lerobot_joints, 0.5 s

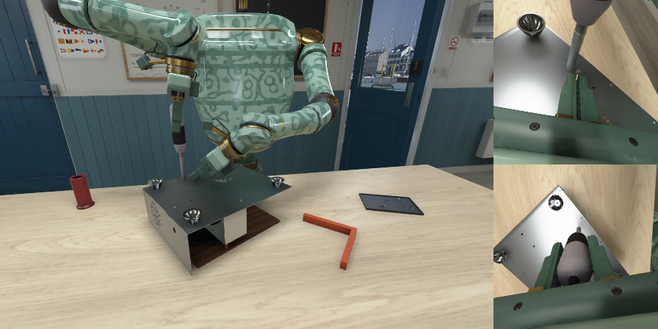R joints 112 45 -111 124 -122 104 -50, 389 -215 255, 2 -19 -98, -100 -9 0, 31. L joints 55 0 -69 67 111 -73 134, 393 -179 121, -32 -72 -61, -91 41 0, 2. Torso joints 351. Base. Camera 980 -120 364, -93 13 -35, 14 99 -1
{"right_j1.pos": 112.4, "right_j2.pos": 44.6, "right_j3.pos": -110.9, "right_j4.pos": 124.3, "right_j5.pos": -122.0, "right_j6.pos": 104.3, "right_j7.pos": -50.4, "right_grip.pos": 28, "left_j1.pos": 54.7, "left_j2.pos": -0.5, "left_j3.pos": -69.5, "left_j4.pos": 67.5, "left_j5.pos": 110.9, "left_j6.pos": -72.8, "left_j7.pos": 133.9, "left_grip.pos": 1, "t1.pos": 351.2, "forward.pos": 0.0, "left.pos": 0.0, "turn_left.pos": 0.0}

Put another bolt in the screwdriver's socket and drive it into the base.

{"right_j1.pos": 112.8, "right_j2.pos": 44.7, "right_j3.pos": -110.5, "right_j4.pos": 124.2, "right_j5.pos": -121.4, "right_j6.pos": 104.6, "right_j7.pos": -50.8, "right_grip.pos": 19, "left_j1.pos": 54.1, "left_j2.pos": -1.0, "left_j3.pos": -70.0, "left_j4.pos": 65.5, "left_j5.pos": 109.9, "left_j6.pos": -72.6, "left_j7.pos": 132.7, "left_grip.pos": 0, "t1.pos": 351.1, "forward.pos": 0.0, "left.pos": 0.0, "turn_left.pos": 0.0}
